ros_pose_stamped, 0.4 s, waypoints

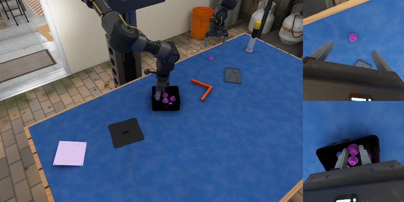R 443 -100 36, -10 -15 -98, -80 59 0, 32. L 329 440 111, 0 -1 -100, 50 87 -1, 110. Base. Camera 1181 -625 873, -60 39 -70, 56 83 -2
right_pose: {position: {x: 0.4425, y: -0.0999, z: 0.0362}, orientation: {x: 0.448, y: -0.889, z: 0.042, w: 0.080}}
right_gripper: {position: 0.0324}
left_pose: {position: {x: 0.3289, y: 0.4403, z: 0.1112}, orientation: {x: -0.256, y: -0.967, z: 0.004, w: 0.000}}
left_gripper: {position: 0.1100}
base: {forward: 0.0000, left: 0.0000, turn_left: 0.000}

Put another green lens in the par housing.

right_pose: {position: {x: 0.4420, y: -0.1008, z: 0.0194}, orientation: {x: 0.447, y: -0.889, z: 0.045, w: 0.082}}
right_gripper: {position: 0.0000}
left_pose: {position: {x: 0.3290, y: 0.4393, z: 0.1114}, orientation: {x: -0.261, y: -0.965, z: -0.001, w: -0.002}}
